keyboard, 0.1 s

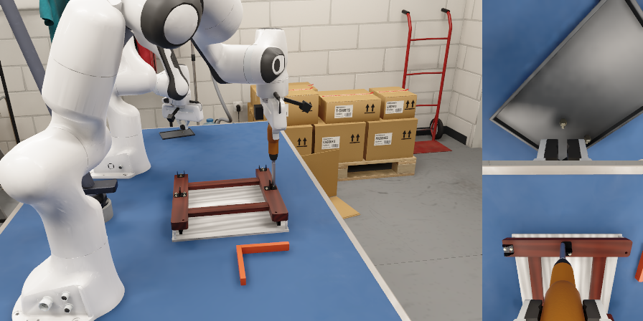R 81 387 1151, 3 100 1, 11 0 -99, 35. L -283 587 1864, 0 100 0, -90 0 43, 8. Camera 618, -1 38 93, 100 3 0

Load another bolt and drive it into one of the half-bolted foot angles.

R> x35 L> a1 f2
